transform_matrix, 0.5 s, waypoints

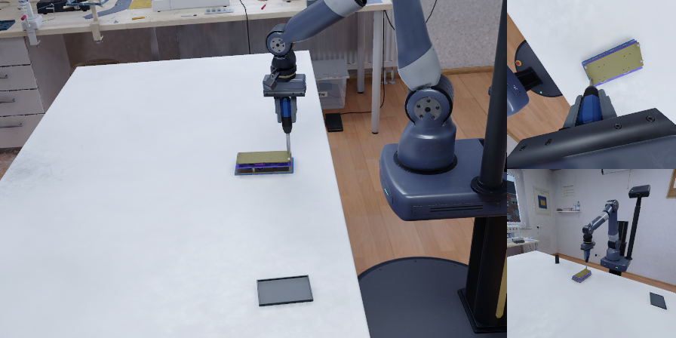R 418 -114 147, -1 -1 -100, 99 -16 -1, 28. Base. Camera 447 1427 900, 4 -86 -51, -100 0 -8
matrix: 0.157 0.988 -0.011 0.418 0.988 -0.157 -0.006 -0.114 -0.008 -0.010 -1.000 0.147; gripper: 0.028
base: 0.000 0.000 0.000

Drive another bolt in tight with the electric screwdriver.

matrix: 0.161 0.987 -0.013 0.418 0.975 -0.161 -0.153 -0.094 -0.153 0.012 -0.988 0.147; gripper: 0.000
